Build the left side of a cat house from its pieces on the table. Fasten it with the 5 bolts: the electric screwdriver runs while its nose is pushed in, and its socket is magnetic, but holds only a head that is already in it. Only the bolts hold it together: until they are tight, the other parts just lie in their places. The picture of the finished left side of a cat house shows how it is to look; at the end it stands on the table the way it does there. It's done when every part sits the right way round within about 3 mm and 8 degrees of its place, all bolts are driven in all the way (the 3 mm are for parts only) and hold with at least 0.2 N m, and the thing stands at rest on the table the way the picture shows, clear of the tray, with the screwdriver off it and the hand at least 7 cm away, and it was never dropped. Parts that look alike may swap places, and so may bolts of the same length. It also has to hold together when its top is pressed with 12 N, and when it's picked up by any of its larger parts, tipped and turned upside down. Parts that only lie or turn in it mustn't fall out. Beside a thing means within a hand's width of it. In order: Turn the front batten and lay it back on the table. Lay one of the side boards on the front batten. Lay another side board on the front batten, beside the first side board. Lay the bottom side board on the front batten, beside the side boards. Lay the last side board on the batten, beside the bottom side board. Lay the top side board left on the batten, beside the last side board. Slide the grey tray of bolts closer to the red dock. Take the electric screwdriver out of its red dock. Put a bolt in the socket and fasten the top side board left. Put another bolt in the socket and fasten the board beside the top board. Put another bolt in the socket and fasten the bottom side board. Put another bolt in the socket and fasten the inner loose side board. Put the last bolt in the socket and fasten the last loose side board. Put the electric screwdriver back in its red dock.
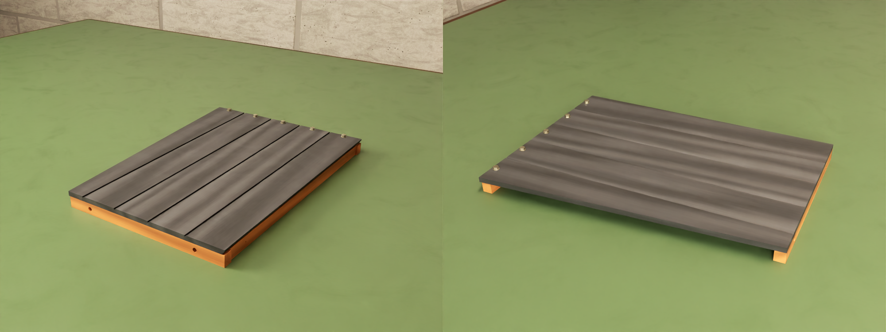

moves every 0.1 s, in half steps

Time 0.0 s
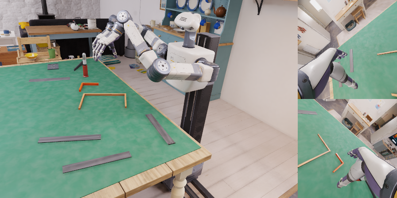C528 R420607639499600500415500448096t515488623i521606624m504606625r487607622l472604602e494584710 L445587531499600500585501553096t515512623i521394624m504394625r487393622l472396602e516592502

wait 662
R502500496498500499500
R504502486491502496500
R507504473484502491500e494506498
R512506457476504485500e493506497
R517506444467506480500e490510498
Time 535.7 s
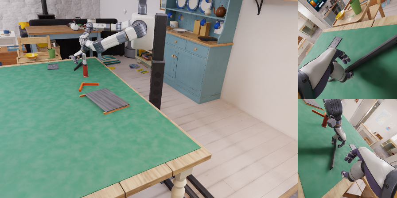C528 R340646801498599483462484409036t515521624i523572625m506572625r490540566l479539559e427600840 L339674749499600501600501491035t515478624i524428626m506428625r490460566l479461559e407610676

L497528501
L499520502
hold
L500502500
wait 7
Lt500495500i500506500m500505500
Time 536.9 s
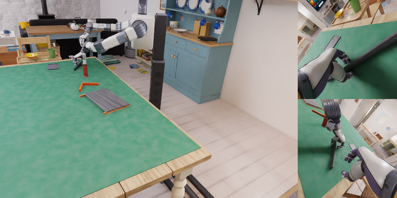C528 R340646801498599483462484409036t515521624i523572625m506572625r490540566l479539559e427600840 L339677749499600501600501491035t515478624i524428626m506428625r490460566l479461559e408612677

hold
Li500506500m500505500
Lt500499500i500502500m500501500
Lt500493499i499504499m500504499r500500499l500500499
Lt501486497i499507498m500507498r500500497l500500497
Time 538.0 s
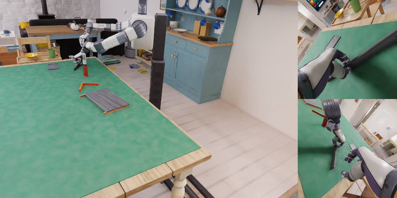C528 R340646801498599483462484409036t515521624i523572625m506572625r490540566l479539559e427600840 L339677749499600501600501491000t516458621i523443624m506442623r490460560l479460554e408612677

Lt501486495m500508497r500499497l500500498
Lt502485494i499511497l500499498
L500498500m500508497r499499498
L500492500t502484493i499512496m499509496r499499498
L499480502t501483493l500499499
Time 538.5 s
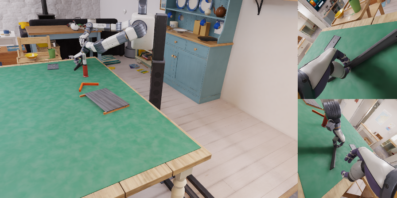C528 R340646801498599483462484409036t515521624i523572625m506572625r490540566l479539559e427600840 L339677749499600501600501491000t516458622i523444625m506443624r490459557l479459552e407612677

L499468502m499509496r500499499
L500458500r500498499l500499499
L498448499t502482492e486472487
L498440499498500499500
L500438500
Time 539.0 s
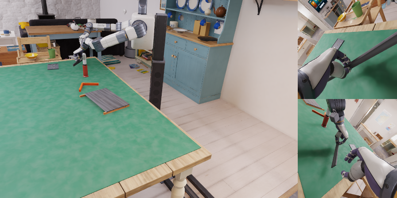C528 R340646801498599483462484409036t515521624i523572625m506572625r490540566l479539559e427600840 L338667750499600501600501491000t516459622i524444625m506444624r490457556l478458551e405606675

L501448503
L500470500
Li497512495
hold
hold
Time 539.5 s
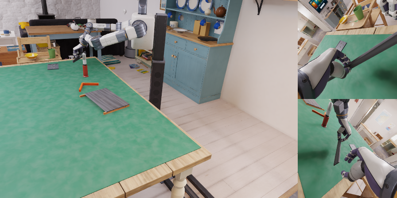C528 R340646801498599483462484409036t515521624i523572625m506572625r490540566l479539559e427600840 L338659750499600500600501491000t516459622i524444625m506444624r490457556l478458551e404604674

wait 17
Li497513494
hold
hold
Lm500508497
hold
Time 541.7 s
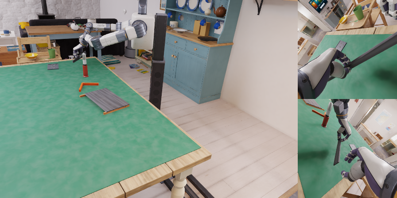C528 R340646801498599483462484409036t515521624i523572625m506572625r490540566l479539559e427600840 L338659750499600500600501491000t516459622i524445625m506444624r490457556l478458551e404604674

hold
hold
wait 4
Lt503482492
hold
hold
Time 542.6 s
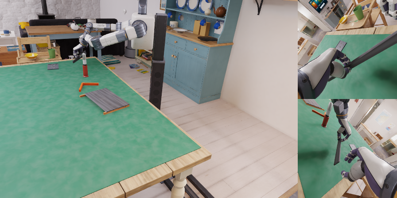C528 R340646801498599483462484409036t515521624i523572625m506572625r490540566l479539559e427600840 L338659750499600500600501491000t516459622i524445625m506444624r490457556l478458551e404604674

hold
hold
Li497513495
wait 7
Lt502482492
hold
hold
hold
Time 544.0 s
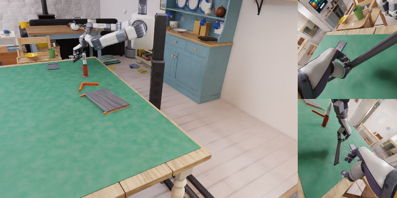C528 R340646801498599483462484409036t515521624i523572625m506572625r490540566l479539559e427600840 L338659750499600500600501491000t516459622i523445625m506444624r490457556l478458551e404604674

L506492501
L513482499m500508496
L526464500
L539450501
L551436502e490478472
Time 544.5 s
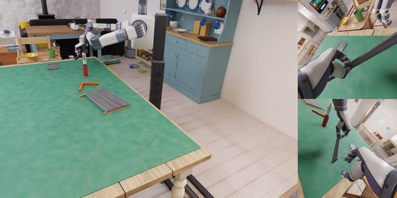C528 R340646801498599483462484409036t515521624i523572625m506572625r490540566l479539559e427600840 L345651750499600501600501491000t516459622i523445625m507444624r490457556l478458551e403602671

L558428501
L559420499
L554412501
L541408500e490456493
L525402502
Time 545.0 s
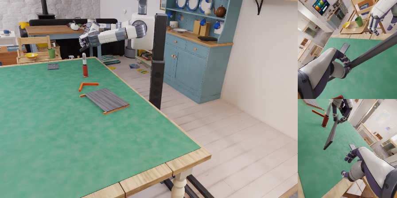C528 R340646801498599483462484409036t515521624i523572625m506572625r490540566l479539559e427601840 L357630750499600501600501491000t516459622i523445625m507444624r490457556l478458551e400595666

L502406501
L482414501
L457430499
L439444500
L431462499e497466518
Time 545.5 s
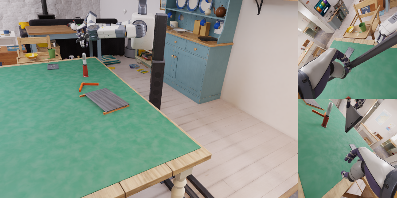C528 R340646801498599483462484409036t515521624i523572625m506572625r490540566l479539559e427600840 L349612750500600500600500491000t516459622i523445625m507444624r490457556l478458551e398584669

L434476498
L447486497e499476513
L463490500
L481494498
L494498499t503482492
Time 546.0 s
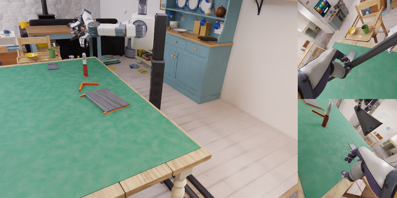C528 R340646801498599483462484409036t515521624i523572625m506572625r490540566l479539559e427601840 L339609749500600500600500490000t516459622i523445625m507444624r490457556l478458551e398578673

hold
hold
hold
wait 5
B499502503
B495509513
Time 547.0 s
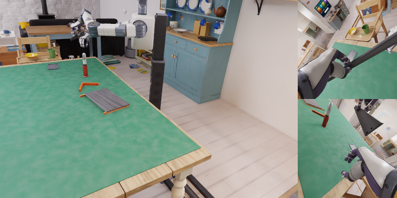C528 R340646799499598483462483409036t515521624i523572625m506572625r490540566l479539559e427601840 L339609748499600500600501491000t516459622i523445625m507444624r490457556l478458551e398578672

B489518528
L501496492502500501500 B484528542
B481537555
B479544564
B478550571
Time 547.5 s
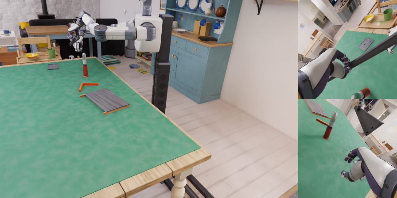C528 R339646751502598483480483403036t515521624i523572625m506572625r490540566l479539559e418601811 L347609700499600500599501510000t516459622i523445625m507444624r490457556l478458551e417578641

B479554574
B483555574
B487553571
L499502502 B490550566
Lt503482493 B494543556
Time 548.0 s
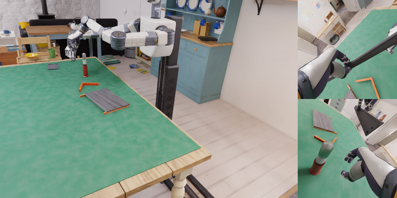C528 R349646680506599484506484401036t515521624i523572625m506572625r490540566l479539559e410601759 L370609633499600501594501535000t516459622i523445625m507444624r490457556l478458551e454579594

B497534545
B499523532
B500512518
hold
hold
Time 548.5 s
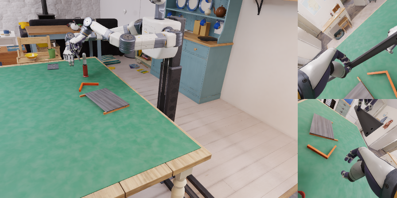C528 R354646659507599485514484402036t515521624i523572625m506572625r490540566l479539559e408601737 L379609614499600501590501543000t517459623i523445625m507444624r490457556l478458551e469579578

hold
hold
hold
hold
hold
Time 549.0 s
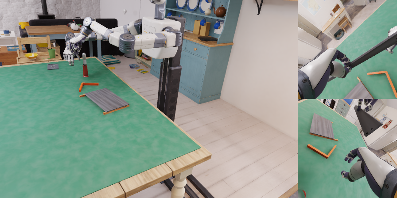C528 R354646659507599485514484402036t515521624i523572625m506572625r490540566l479539559e408601738 L379609614499600500590501543000t517459623i523445625m507444624r490457556l478458551e469579578

hold
hold
hold
Lt502482492
hold
hold
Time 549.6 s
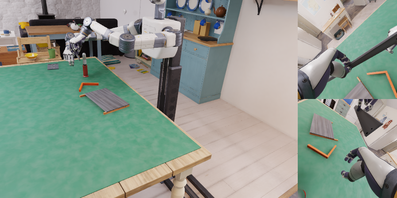C528 R354646659507599485514484402036t515521624i523572625m506572625r490540566l479539559e408601737 L379609614499600500590501543000t516459623i523445625m507444624r490457556l478458551e469579578

hold
Rm500500501
Rt500497501i500504501m500498499
Rt499489502i498514502m499485490
Rt500478501i496525501m499475473
Rt500476499i494524499m500477462
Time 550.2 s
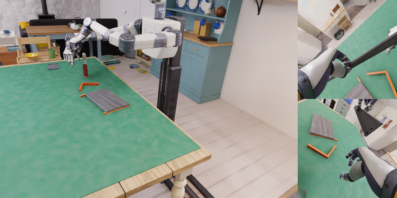C528 R354646659507599484514484402046t515511626i522586627m505557613r490540566l479539559e408601738 L379609614499600500590501543000t516459623i523445625m507444624r490457556l478458551e469579578

Rt500477497i494519496m501486465
Ri496510497m501496480
Rm501498492
Rm500500494
Lt503482492
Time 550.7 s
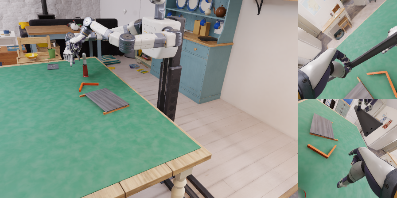C528 R354646659507599484514484402072t515488623i516606623m506543576r490540566l479539559e408601738 L379609614499600500590501543000t516459623i523445625m507444624r490457556l478458551e469579578

hold
hold
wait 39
R503498497501502498500t500516501i499483500 L504500495499500502500
R508494491503504497500t500517500i499482498 L511500489497500503500
R519486480507510494500t501515497i500484494 L525502476495500507500
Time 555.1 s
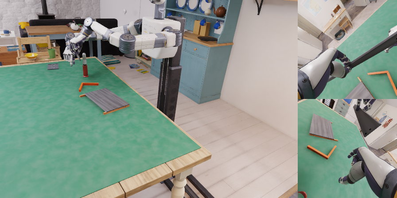C528 R355645658509599486511485402048t515503624i515589623m506544574r490540566l479539559e408600738 L380609613497600499590503543000t517459623i523445625m507444624r490457556l478458551e470579577

R529478469512514492500t500510492i501486484 L539502464491498511500
R538470457516520487500t501511484i501489486 L552504448488498517500
R546462448520524484500t501509486i501492490 L563506438485498520500
R551462441520526484500t500506491 L571508430482498521500e570514417
R554466440520528483500t500503497i500499500 L576508430482498523500t502482492
